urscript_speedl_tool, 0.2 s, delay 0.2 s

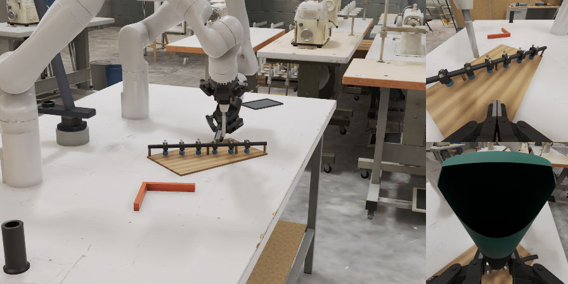R 38 385 1592, 5 65 76, 100 0 -6, 30. L 28 537 1701, -25 58 -78, -95 1 30, 0. Camera 1326, 0 31 95, 100 -1 0

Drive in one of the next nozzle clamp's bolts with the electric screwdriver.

speedl(in_tool([-0.019, -0.031, -0.013, 0.00, 0.00, 0.00]), a=5) # right
rq_move(254) # right
speedl(in_tool([0.000, 0.000, 0.000, 0.00, 0.00, 0.00]), a=5) # left
rq_move(255) # left
